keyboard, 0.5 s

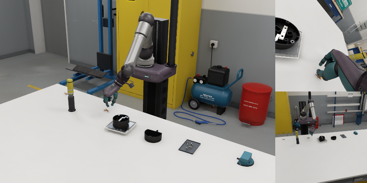R -157 805 1722, -8 98 20, -85 4 -53, 5, tips 15 33 124, 16 61 125, 7 44 74, -10 40 66, -21 39 59. Base. Camera 880, 1 38 92, 100 -1 0

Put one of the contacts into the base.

> a14 f25 w31 k1 e6 l1
